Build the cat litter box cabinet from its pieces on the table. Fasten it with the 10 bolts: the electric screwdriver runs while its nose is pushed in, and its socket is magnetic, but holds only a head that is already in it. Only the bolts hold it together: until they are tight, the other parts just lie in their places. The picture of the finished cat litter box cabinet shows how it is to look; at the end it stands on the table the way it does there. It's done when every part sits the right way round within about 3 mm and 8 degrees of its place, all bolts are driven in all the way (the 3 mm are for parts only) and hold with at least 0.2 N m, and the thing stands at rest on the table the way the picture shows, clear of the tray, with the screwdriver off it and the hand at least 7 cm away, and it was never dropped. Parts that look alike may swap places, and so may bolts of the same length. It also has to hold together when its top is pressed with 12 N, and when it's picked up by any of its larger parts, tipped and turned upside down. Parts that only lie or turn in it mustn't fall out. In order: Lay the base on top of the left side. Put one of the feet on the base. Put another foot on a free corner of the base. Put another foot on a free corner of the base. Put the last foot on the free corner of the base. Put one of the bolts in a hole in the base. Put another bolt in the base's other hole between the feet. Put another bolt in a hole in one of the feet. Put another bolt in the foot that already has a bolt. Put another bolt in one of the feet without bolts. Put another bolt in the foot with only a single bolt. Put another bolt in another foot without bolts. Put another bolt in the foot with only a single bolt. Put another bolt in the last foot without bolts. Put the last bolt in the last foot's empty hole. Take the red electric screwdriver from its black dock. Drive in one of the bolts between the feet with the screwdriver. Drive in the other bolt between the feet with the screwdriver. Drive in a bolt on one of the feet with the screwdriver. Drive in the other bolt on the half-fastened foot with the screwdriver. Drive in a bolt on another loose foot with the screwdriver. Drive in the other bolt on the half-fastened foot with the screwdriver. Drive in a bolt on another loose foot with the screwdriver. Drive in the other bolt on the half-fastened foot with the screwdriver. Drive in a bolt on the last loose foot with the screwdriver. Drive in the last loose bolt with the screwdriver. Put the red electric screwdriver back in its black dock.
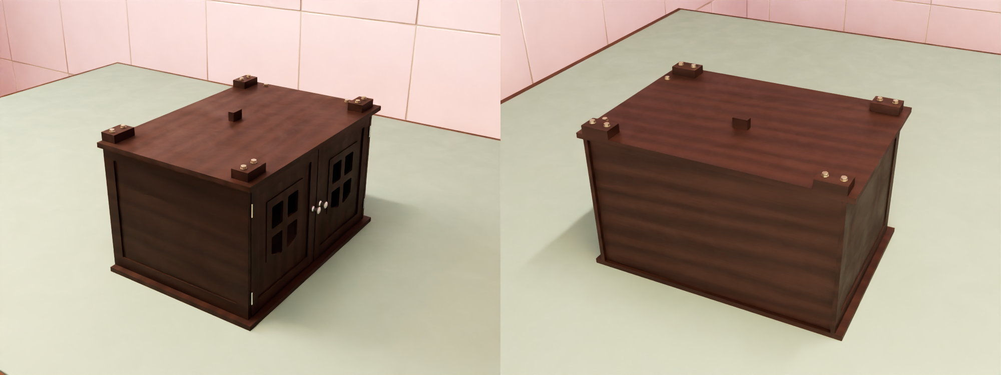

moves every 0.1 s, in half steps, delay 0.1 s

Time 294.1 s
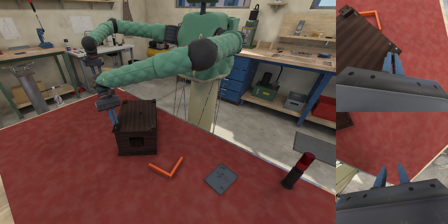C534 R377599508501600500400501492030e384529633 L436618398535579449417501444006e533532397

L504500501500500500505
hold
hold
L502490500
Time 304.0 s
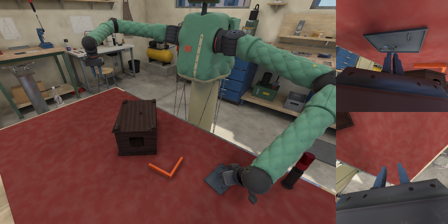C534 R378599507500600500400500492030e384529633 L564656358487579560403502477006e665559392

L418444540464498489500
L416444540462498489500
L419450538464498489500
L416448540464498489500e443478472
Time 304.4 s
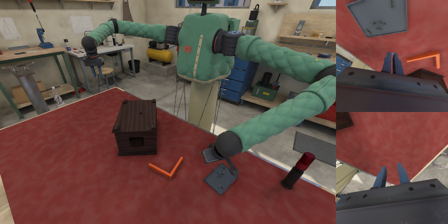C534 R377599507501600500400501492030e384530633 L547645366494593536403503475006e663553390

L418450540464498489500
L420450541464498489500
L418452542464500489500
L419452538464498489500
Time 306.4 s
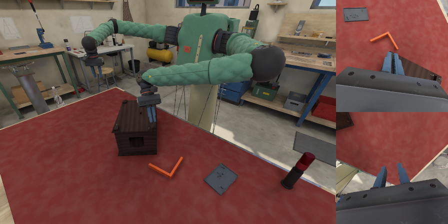C534 R377599507500600500400500492030e384530633 L483614397520579442405500468006e582535379

hold
hold
hold
hold
hold
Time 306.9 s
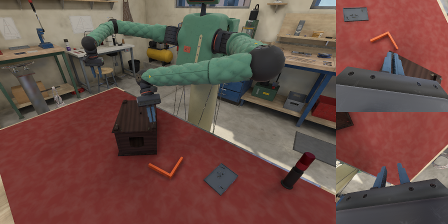C534 R377600508501600500400501492030e384530633 L483614397520579442405500468006e582535379

hold
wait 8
L502502499
L503510497
L502512499
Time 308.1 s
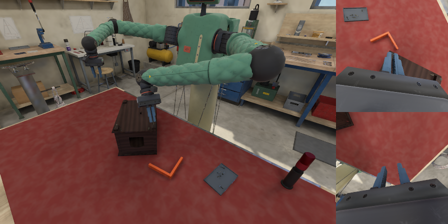C534 R377599508501600500400501492030e384530633 L483614397520579442405500468006e582535379

L502510500
L502506500
L504504501
L504502501
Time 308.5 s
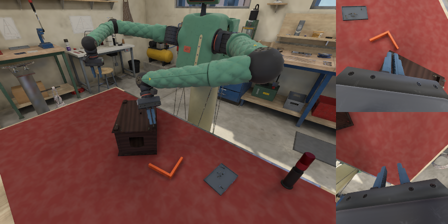C534 R377599507501600500400501492030e384530633 L483617397520579442405500468006e581536378

L504502501
hold
hold
hold
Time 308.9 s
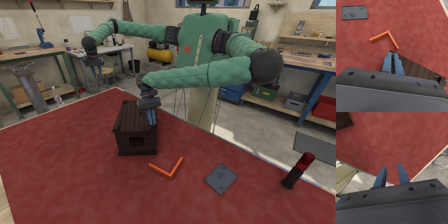C534 R377599508501600500400501492030e384530633 L483618397520579442405500468006e581537378

L504500501
L501500502
hold
L502498500
L504500499
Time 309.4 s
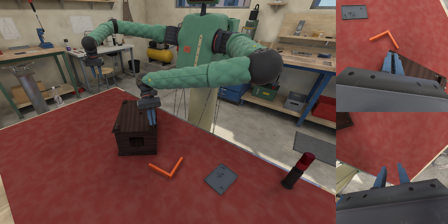C534 R377599508501600500400501492030e384530633 L483618397520579442405500468006e581537378

hold
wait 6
L502500500
L502502500500500500514
L504500501500500500505
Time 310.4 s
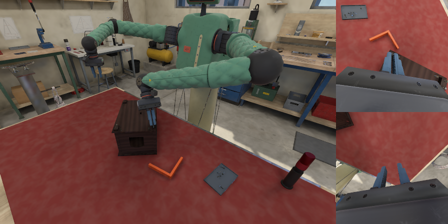C534 R377599508501600500400501492030e384530633 L483618397520579442405500468006e581537378

L504498501
hold
hold
hold
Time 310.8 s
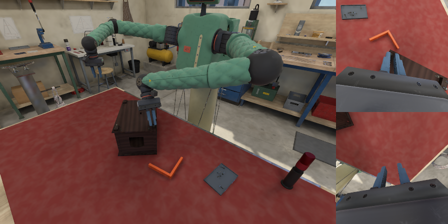C534 R377599508501600500400501492030e384530633 L483619397520579442405500468011e581538378

L502496500
L502484500
L504468499
L518466494505504495500e510480500
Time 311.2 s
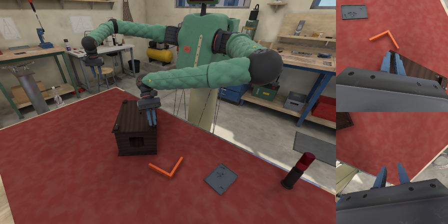C534 R377599508501600500400501492030e384530633 L483618397520579442405500468011e581537378

Re495500485 L536478488512510486500
L548496481517514481500
L553508478522516478503
L555520478524518479500
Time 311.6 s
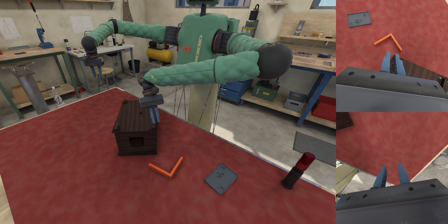C534 R377599508501600500400501492030e384530633 L488613394523581446404510474011e588532378

L555516476526518479497
L555516476526518479500
L555516478526520479500
L555516478526520479500e531504499
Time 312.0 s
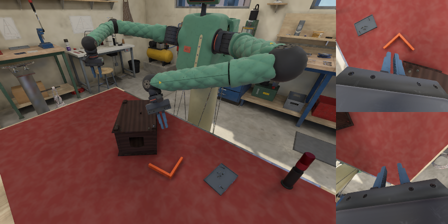C534 R377599507501600500400501492030e384530633 L499618389530585457405528490008e598534377

L555516478525518481500
L553516478525518481500
L551520475527520482500
L549520477527520484500
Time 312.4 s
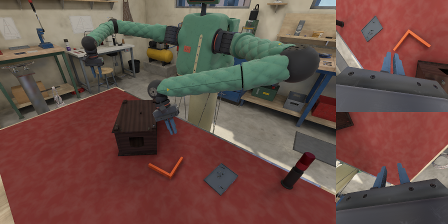C534 R377599508501600500400501492030e384530633 L510622384537587468410542510008e608535377

L553522478528520484500e524510502
Re495500485 L552524480528520486500
L549524477528520486500
L549524477528518486500
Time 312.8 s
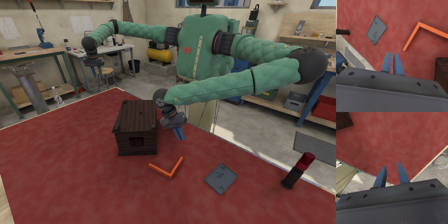C534 R377600508501600500400501492030e384531633 L520627379544588480418548532008e615536377

L546532478528518488500
L546530478529520489500
L544530478529520489500
L544532480531518489500
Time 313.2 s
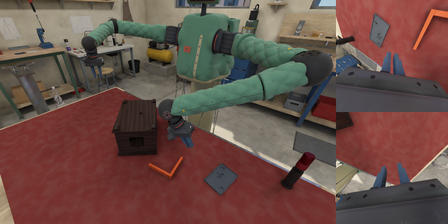C534 R377599508501600500400501492030e384530633 L529633374550586491429547553008e620539377

L544532480529518491500
L546532480530518493500
L546532478530518493500
L546532478530518493500
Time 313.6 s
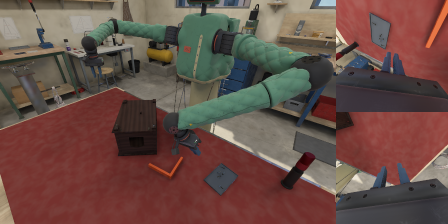C534 R377599507501600500400501492030e384530633 L538640369556583503441538571008e623543378

L544532478532518493500e488520499
Re494500482 L542530477532518493500
L542532477532518495500
L544540480532518495500e482530498
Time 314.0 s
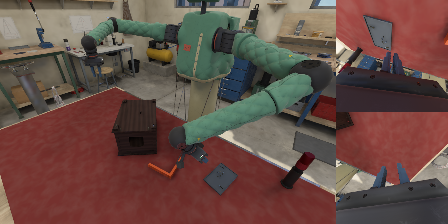C534 R377599507500600500400500492030e384529633 L546647364561578514452522585008e625546378

L538534480532516497500
L532538487525512498500
L526540494517508498500
L515524499506504499500
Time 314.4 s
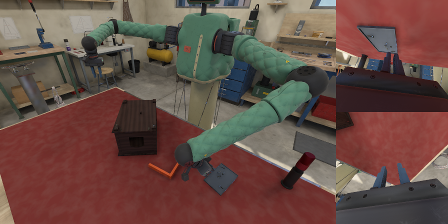C534 R377599507501600500400501492030e384531633 L554656360565572524463503593008e624552378

L506508501
hold
hold
L502498500
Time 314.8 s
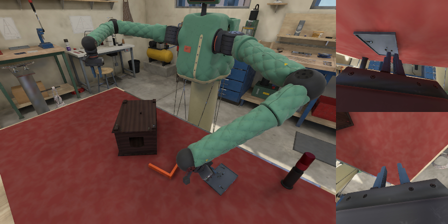C534 R377599507501600500400501492030e384531633 L556659360566571525465500594008e624554378

hold
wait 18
L507500504
L520506509500502500500
L534512514
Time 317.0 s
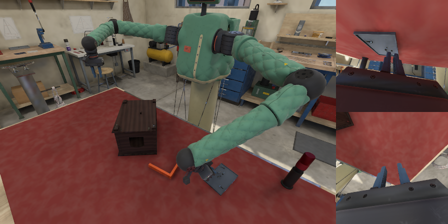C534 R377599507501600500400501492030e384531633 L556659360566571525465500594008e624554378

L537514515500502500500
L534514512500502502500e508504502
L526514510
L515510506500502500500
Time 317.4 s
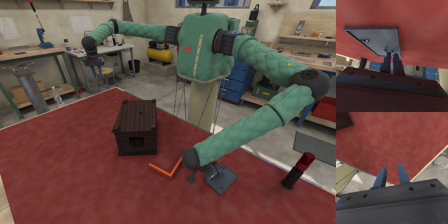C534 R377599508501600500400501492030e384531633 L563663362566571524466500594008e629554379

L507510504
hold
L501502502
L504500501500500500492
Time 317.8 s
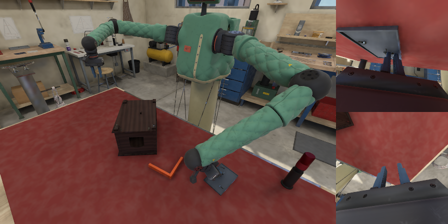C534 R377599507501600500400501492030e384530633 L564665363567571523467500594008e630555379

hold
hold
hold
L501500502
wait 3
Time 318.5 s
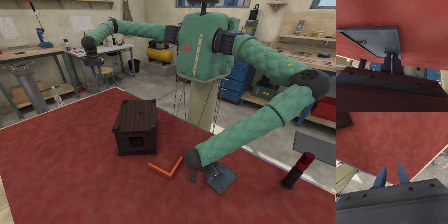C534 R377599507501600500400501492030e384530633 L565665363567571523467501594006e630555379

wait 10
L499492504499500504500
L492470506496498507500
L477450511493498513500
L454440520487498521500
L435440530480496530500e512474501
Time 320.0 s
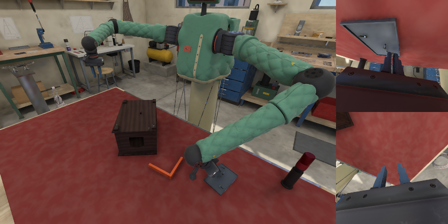C534 R377599507501600500400501492030e384530633 L562660364563574522466501594006e633552380

Re496496483 L428446534480496532500
L426448534482496533500
L424448533482496533500
L428454534481494535500
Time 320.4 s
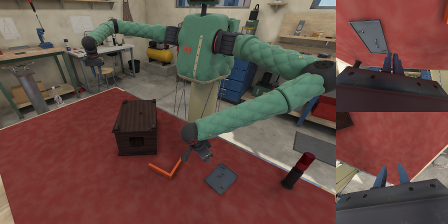C534 R377599508500600500400500492030e384530633 L547648371544589511463506593006e638547381

L430454535481494535500
L430452535481496535500e500488500
L428452534481496535500
L429452532481494535500
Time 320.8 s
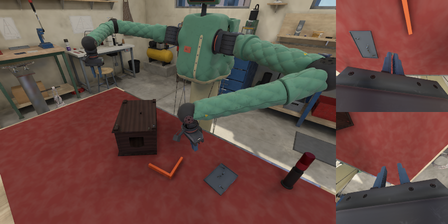C534 R377599507501600500400501492030e384530633 L532639378521598500458509590006e641544381

L428454534483494535500
L430452533483496535500e488496497
L430454533483496535500
L428452534483496535500
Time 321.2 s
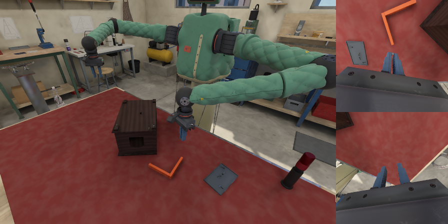C534 R377599507501600500400501492030e384530633 L517629385497599488452509587006e641543381

L426454536483496537500
L428454536483496537500e473504493
Re495502485 L430454535485496536500
L430456533485496536500e465510492
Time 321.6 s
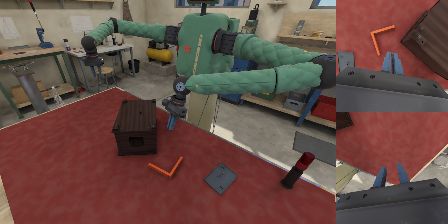C534 R377599507501600500400501492030e384531633 L501620392472593476447507585006e638543380

Re495488485 L429456532485496536500
L441480531489498530500e461534491
R502490499500500502500e494488484 L458494519493498521500
L481522512496500509500e476532496
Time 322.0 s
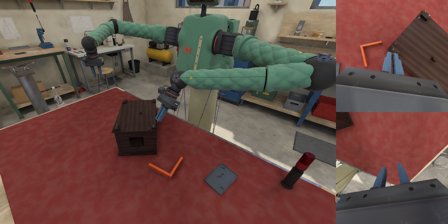C534 R377599507501600500400501492030e384530633 L487611399452581466444502583006e631544379

Re494490484 L493508504497500505500
L503508503500500502500
hold
hold
